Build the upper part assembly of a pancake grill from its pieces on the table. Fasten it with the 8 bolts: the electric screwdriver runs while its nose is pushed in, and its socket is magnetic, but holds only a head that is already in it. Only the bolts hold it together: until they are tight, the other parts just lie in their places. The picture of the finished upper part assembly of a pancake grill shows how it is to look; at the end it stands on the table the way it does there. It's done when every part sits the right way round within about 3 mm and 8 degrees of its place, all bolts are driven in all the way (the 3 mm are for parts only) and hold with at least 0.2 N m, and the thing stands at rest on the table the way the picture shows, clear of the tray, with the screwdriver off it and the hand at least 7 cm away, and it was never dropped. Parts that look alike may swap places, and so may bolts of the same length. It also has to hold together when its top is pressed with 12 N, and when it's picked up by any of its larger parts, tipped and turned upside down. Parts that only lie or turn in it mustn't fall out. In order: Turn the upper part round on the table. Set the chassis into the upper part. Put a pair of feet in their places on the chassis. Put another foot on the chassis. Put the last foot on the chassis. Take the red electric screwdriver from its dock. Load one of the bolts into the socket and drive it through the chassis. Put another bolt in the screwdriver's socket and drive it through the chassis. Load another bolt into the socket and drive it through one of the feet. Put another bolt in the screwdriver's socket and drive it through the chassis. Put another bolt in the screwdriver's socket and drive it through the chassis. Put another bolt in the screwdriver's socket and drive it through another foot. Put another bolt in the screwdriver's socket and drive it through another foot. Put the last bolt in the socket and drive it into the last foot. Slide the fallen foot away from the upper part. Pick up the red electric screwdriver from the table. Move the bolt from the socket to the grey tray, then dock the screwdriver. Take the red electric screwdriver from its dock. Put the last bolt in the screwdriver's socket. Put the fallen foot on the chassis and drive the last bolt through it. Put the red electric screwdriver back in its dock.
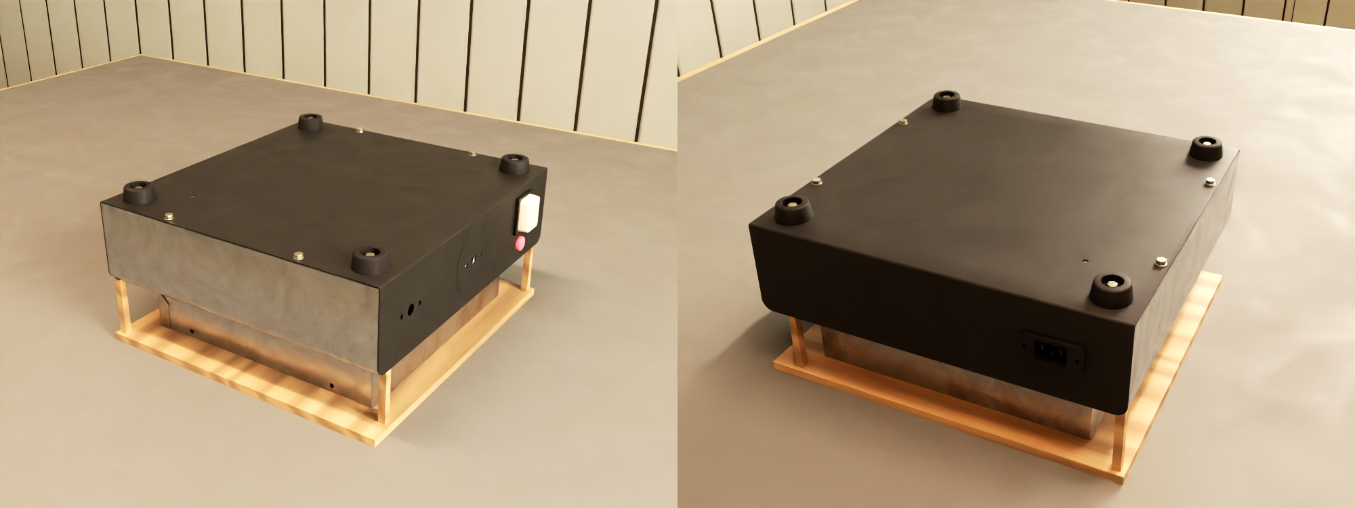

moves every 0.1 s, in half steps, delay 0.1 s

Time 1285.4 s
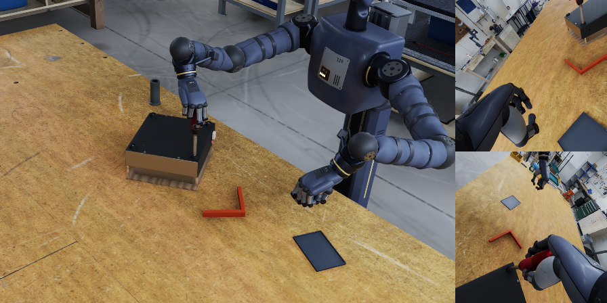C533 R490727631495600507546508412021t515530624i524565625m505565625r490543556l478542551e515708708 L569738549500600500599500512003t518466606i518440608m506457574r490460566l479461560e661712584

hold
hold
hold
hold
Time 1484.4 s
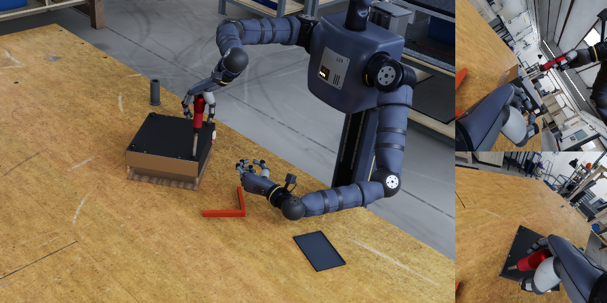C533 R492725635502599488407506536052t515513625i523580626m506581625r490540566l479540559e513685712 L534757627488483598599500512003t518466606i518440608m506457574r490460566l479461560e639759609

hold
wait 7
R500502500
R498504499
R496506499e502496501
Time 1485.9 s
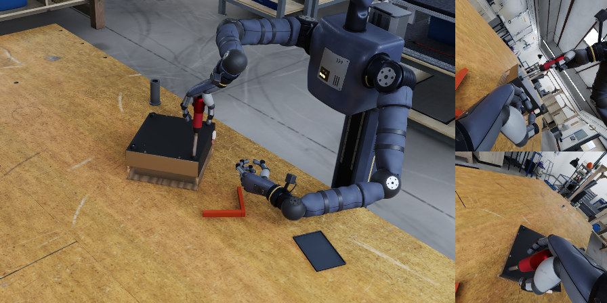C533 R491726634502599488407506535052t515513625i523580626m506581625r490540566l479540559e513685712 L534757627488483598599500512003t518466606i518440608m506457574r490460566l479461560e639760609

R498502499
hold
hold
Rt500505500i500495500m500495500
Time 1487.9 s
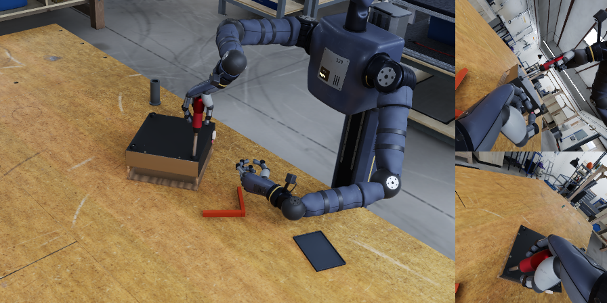C533 R491727634502599488407506535035t515519625i524569626m506569626r490540566l479539559e513686712 L534757627488483598599500512003t518466606i518440608m506457574r490460566l479461560e639760609

Ri500494500m500494500
Rt501508499i499496499m500497499
Rt501516496i499493498m500494497r500500498l500500498
Rt502523494i498489496m500490495r500500497
Ri498487496m499488495l501500497
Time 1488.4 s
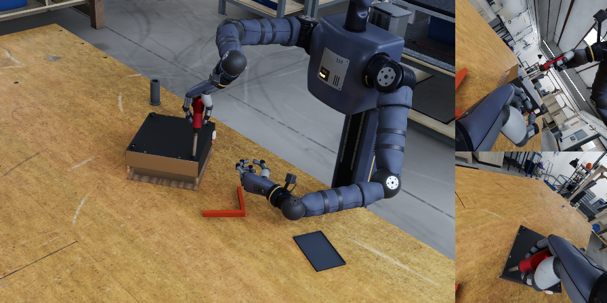C533 R491727634501599488407505536024t515526624i524566626m506566625r490540566l479540559e513686712 L534757627488483598599500512003t518466606i518440608m506457574r490460566l479461560e639760609

Rt501518495i498486496m499487495r500500497
Rr500500497l501501498
Rr500500497l500500498
Rr500500497l500500498
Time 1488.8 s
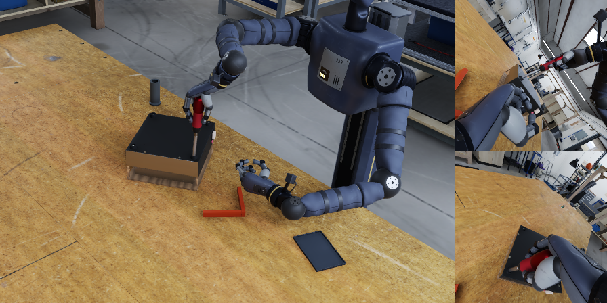C533 R491727634501599488407505536022t515528624i524565626m506564625r490540562l479540556e513686711 L534757627488483598599500512003t518466606i518440608m506457574r490460566l479461560e639760609

Rr500500497l500500498
Rl500501498
Rr500501498l500501498
hold
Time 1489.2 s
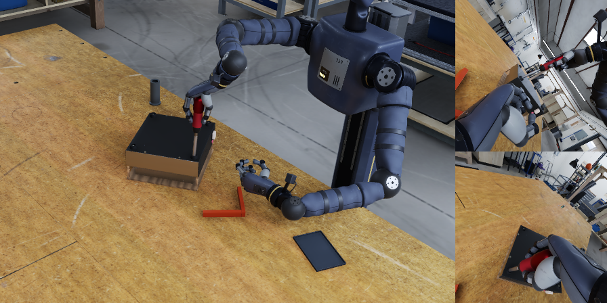C533 R491727634501599489407505535022t515528624i524565626m506564625r491540559l479540553e513686711 L534757627488483598599500512003t518466606i518440608m506457574r490460566l479461560e639760609

Rl500501499
R500500500499492498500r499501499l500501499
R498500499499476498500
R498500501499466498500r499501499
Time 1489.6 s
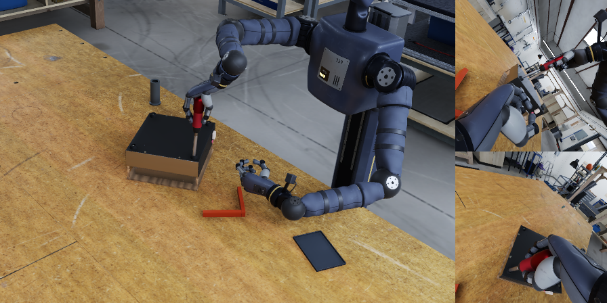C533 R491727634501599488406505533022t515528624i524565626m506564625r490541557l479542551e513686712 L534757627488483598599500512003t518466606i518440608m506457574r490460566l479461560e639760609

R498500501499464498500r500502499
R498500501499462498500
R498500501498462499500
R496500501501462498500
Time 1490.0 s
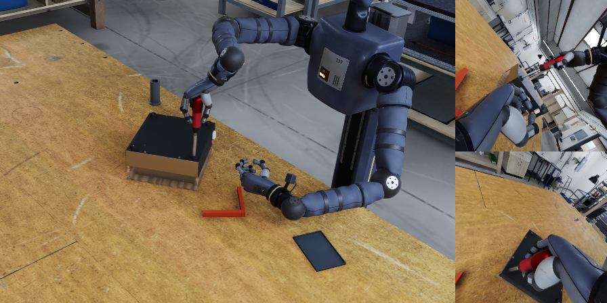C533 R490727635505599489400506508022t515528624i524565626m506564625r490542556l478542551e509686719 L534757627488483598599500512003t518466606i518440608m506457574r490460566l479461560e639760609

R496500501501462498500e486500529
R496500501499464498500
R498500501499464498500
R498500499501462498500
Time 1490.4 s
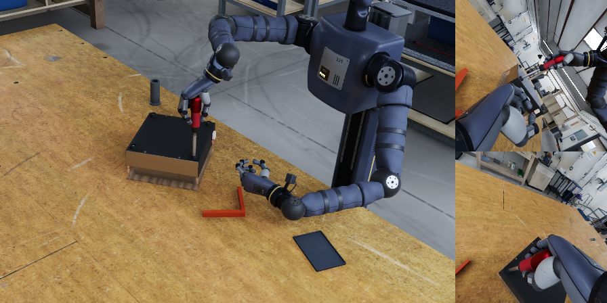C533 R489727635507599491402505480022t515528624i524565626m506564625r490543556l478542551e506687725 L534757627488483598599500513003t518466606i518440608m506457574r490460566l479461560e639759609

R496500499501462498500
R496500499501464498500t501518495
R496500499501464498500
R496500499501464498500
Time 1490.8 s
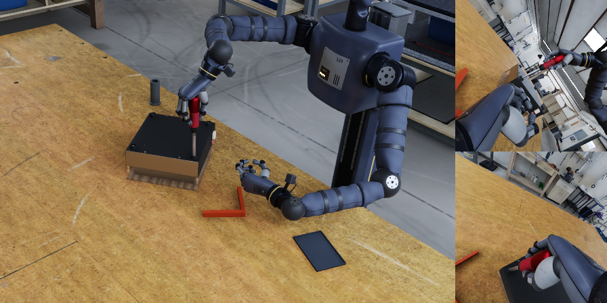C533 R488727634509599494411505454022t515528624i524565626m505564625r490543556l478542551e504689730 L534757627488483598599500512003t518466606i518440608m506457574r490460566l479461560e639759609

R496500499501464498500i498486495e496504515
R496500499501462498500
R496500499501462498500m500489496
R496500499501464498500
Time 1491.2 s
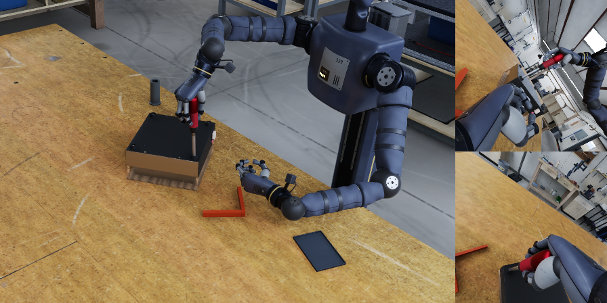C533 R487727634511599496427505432021t515528624i524564625m506564625r490543556l478542551e503690733 L534757627488483598599500512003t518466606i518440608m506457574r490460566l479461560e639760609

R496500499502464499500
R499500498502464499500
R499500498501462498500
R499500498501462498500
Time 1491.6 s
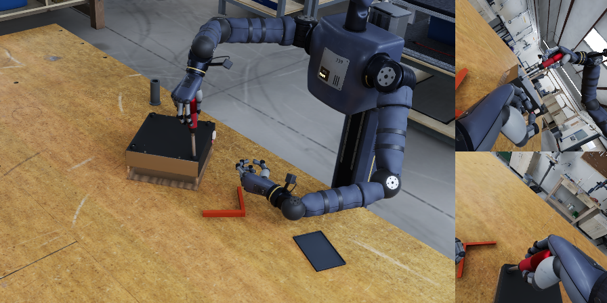C533 R487727633512599500448506415021t515528624i524565625m506564625r490543556l478542551e503693733 L534757627488483598599500512003t518466606i518440608m506457574r490460566l479461560e639760609

R499500498502464499500
R499500498502464499500
R499500498502462501500
R499500498502462501500e509498475
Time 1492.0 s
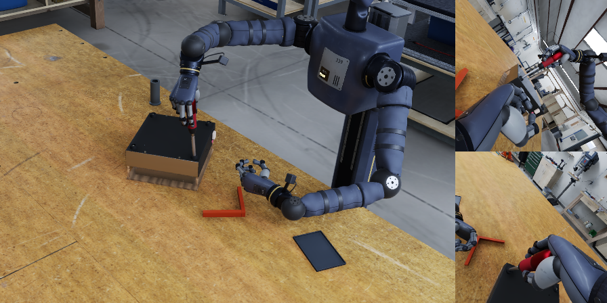C533 R486727632512599503474506404021t515528624i524565625m506564625r490543556l478542551e503695730 L534757627488483598599500512003t518466606i518440608m506457574r490460566l479461560e639760609

R499500498502462499500
R499500498502462499500
R499500496502464501500
R501500496502464501500
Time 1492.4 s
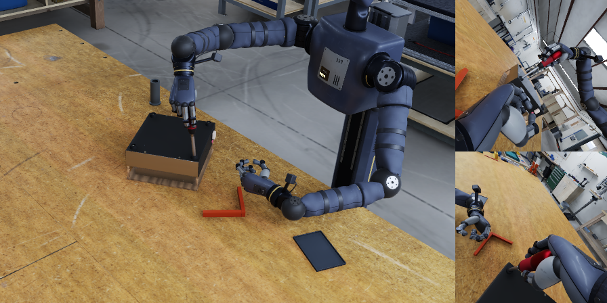C533 R486727632511599506502506400021t515528624i524565625m506564625r490543556l478542551e506695724 L534757627488483598599500512003t518466606i518440608m506457574r490460566l479461560e639759609

R501500498504462501500
R501500498504462501500i497485495
R501500498502464501500t500517495
R500500500502472501500
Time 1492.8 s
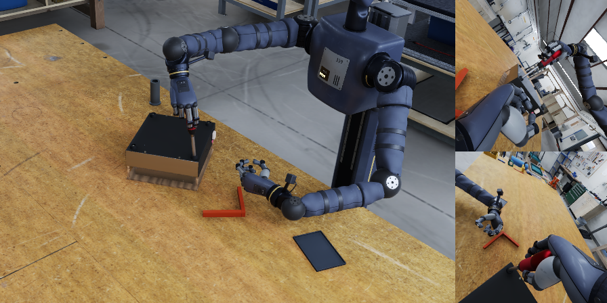C533 R486727630508599509529506405021t515528624i524565625m506564625r490543556l478542551e510694715 L534757627488483598599500512003t518466606i518440608m506457574r490460566l479461560e639759609

R501500502502486501500
hold
R499500504t501517495
hold
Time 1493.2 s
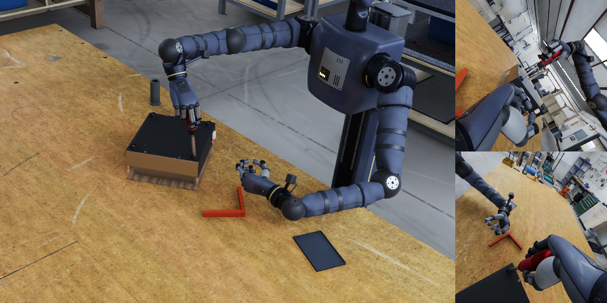C533 R486727630508599510541506409021t514528624i524565625m505564625r490543556l478542551e514692709 L534757627488483598599500512003t518466606i518440608m506457574r490460566l479461560e639759609

hold
hold
hold
hold
hold
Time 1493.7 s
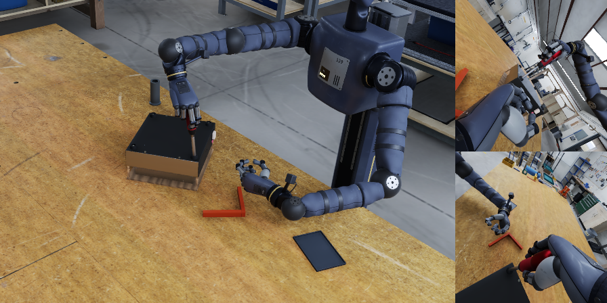C533 R486727630508599510541506409021t514528624i524565625m505564625r490543556l478542551e514692709 L534757627488483598599500512003t518466606i518440608m506457574r490460566l479461560e639759609

hold
hold
hold
Rm501488495
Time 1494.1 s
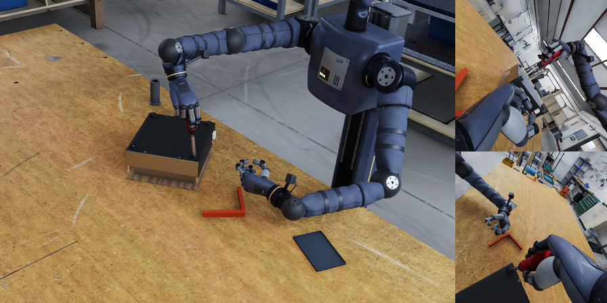C533 R486727630508599510541506409021t514528624i524565625m505564625r490543556l478542551e514692709 L534757627488483598599500512003t518466606i518440608m506457574r490460566l479461560e639759609

hold
hold
hold
Rm499488495
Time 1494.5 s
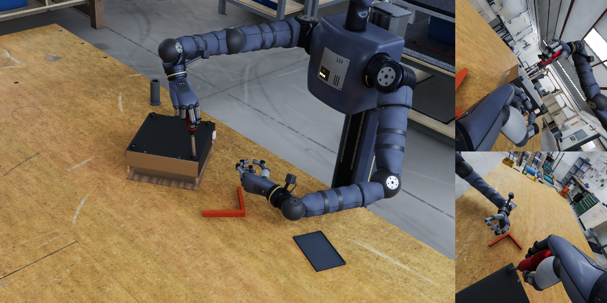C533 R486727630508599510541506409022t514528624i524565625m507565625r490543556l478542551e514692709 L534757627488483598599500512003t518466606i518440608m506457574r490460566l479461560e639759609

hold
hold
hold
hold
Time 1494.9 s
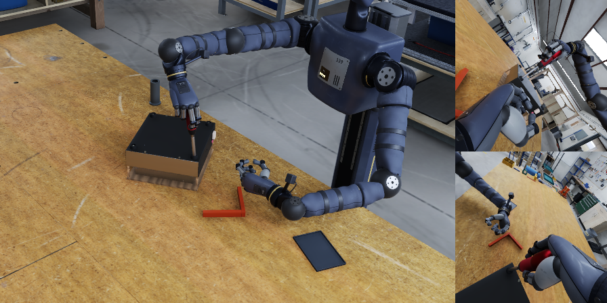C533 R486727630508599510541506409022t514528624i524565625m506565625r490543556l478542551e514692709 L534757627488483598599500512003t518466606i518440608m506457574r490460566l479461560e639759609

Rt502517495
hold
hold
hold
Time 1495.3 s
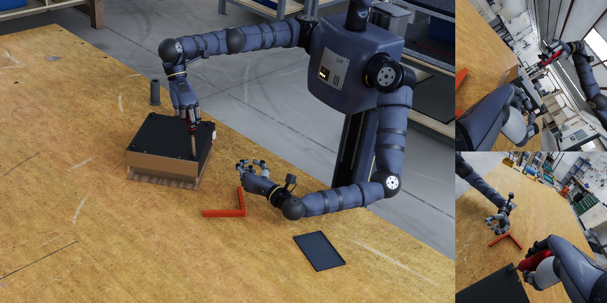C533 R486727630508599510541506409022t514528624i524565625m506565625r490543556l478542551e514692709 L534757627488483598599500512003t518466606i518440608m506457574r490460566l479461560e639759609

hold
hold
hold
hold
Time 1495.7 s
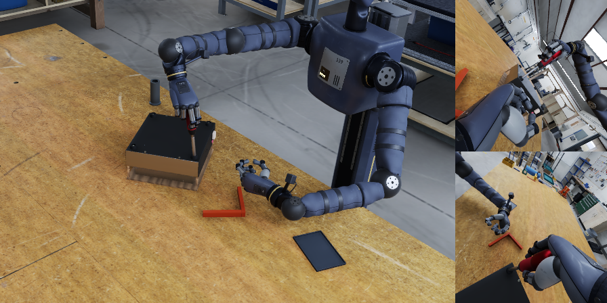C533 R486727630508599510541506409022t514528624i524565625m506565625r490543556l478542551e514692709 L534757627488483598599500512003t518466606i518440608m506457574r490460566l479461560e639759609

hold
hold
hold
hold
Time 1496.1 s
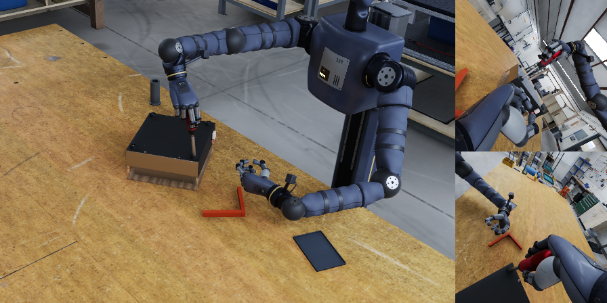C533 R486727630507599510541506409022t514528624i524565625m506565625r490543556l478542551e514692709 L534757627488483598599500512003t518466606i518440608m506457574r490460566l479461560e639759609

hold
hold
hold
hold
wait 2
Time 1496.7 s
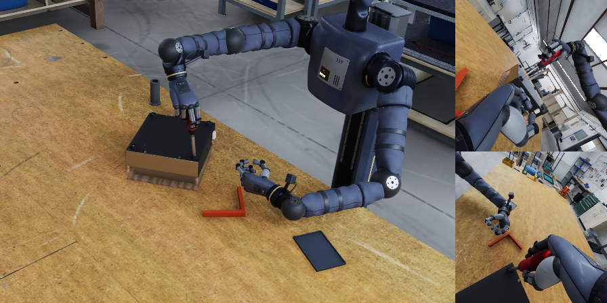C533 R486727630507599510541506409022t514528624i524565625m506565625r490543556l478542551e514692709 L534757627488483598599500512003t518466606i518440608m506457574r490460566l479461560e639759609

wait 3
R499498502
R499496502
hold
R501494502
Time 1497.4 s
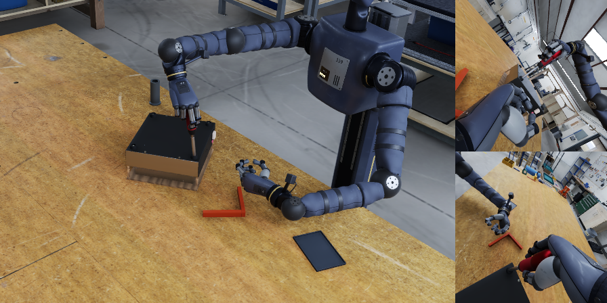C533 R486727630508599510541506409022t514528624i524565625m506565625r490543556l478542551e515691709 L534757627488483598599500512003t518466606i518440608m506457574r490460566l479461560e639759609

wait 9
Ri497484495
hold
Rt502516495i497484494
hold
hold
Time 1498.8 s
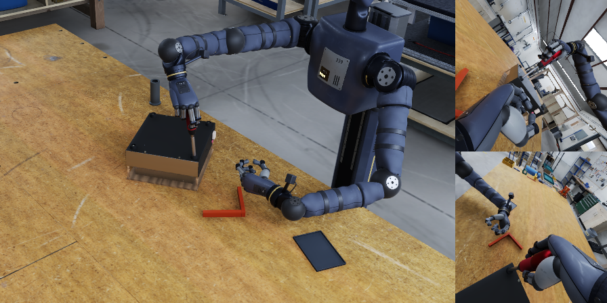C533 R486727630508599510541506409022t514528624i523565625m506565625r490543556l478542551e514691709 L534757627488483598599500512003t518466606i518440608m506457574r490460566l479461560e639759609

R499494502
hold
hold
hold
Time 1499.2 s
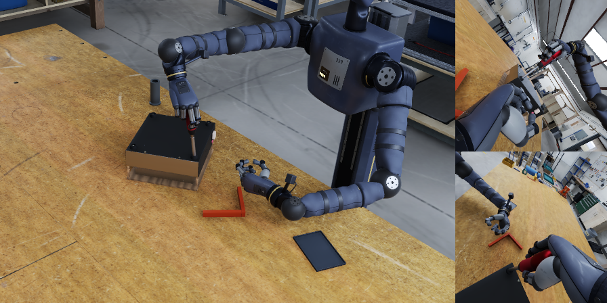C533 R486727630508599510541506409022t515528624i523564625m506564625r490543556l478542551e515691708 L534757627488483598599500512003t518466606i518440608m506457574r490460566l479461560e639759609

hold
hold
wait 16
R501496502
R501500502
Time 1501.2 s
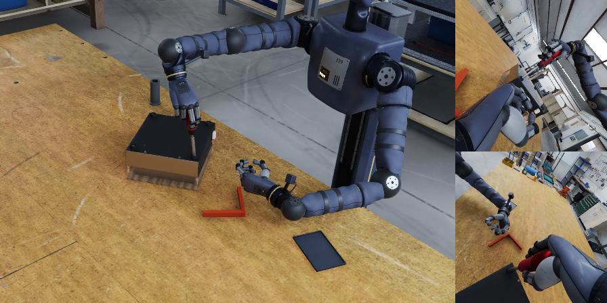C533 R486727630508599510541506409022t515528624i523564625m506564625r490543556l478542551e515691708 L534757627488483598599500512003t518466606i518440608m506457574r490460566l479461560e639759609

hold
Rt501517496m500488495
Rt501509498i499491497m500493497
Rt500501500i500499500m500499500
Rt500499500i500501500m500501500
Rt500497500i499502500m500502500
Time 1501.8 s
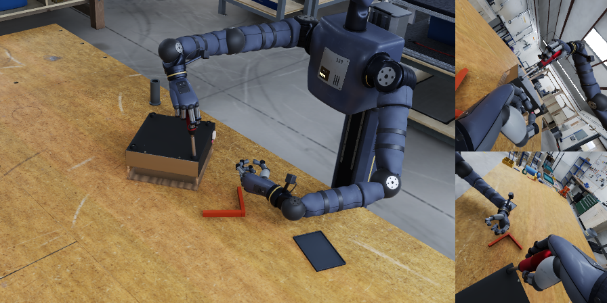C533 R486727630507599510541506409024t514527624i524566626m506565626r490543556l478542551e515691708 L534757627488483598599500512003t518466606i518440608m506457574r490460566l479461560e639759609

Rt500496500i499503500m500503500
Rt500493500i500507500m500508500r500499502l500499501
Rt501486500i500515499m500515499r500500504l501498503
R500502500t501485500i500512500m500512500r500499503l501498505
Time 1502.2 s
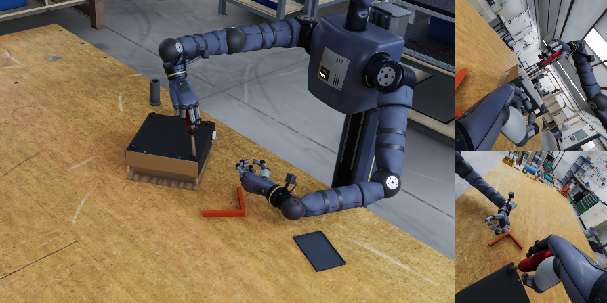C533 R486726630507599511541507409036t514521624i523571626m506572626r490542557l478541552e515691708 L534757627488483598599500512003t518466606i518440608m506457574r490460566l479461560e639759609

Rt501487500i500506500m500506500r500498506l500499503
Rt500497500r500499504
Rt500504500r500501504l500500502
Rr500500502
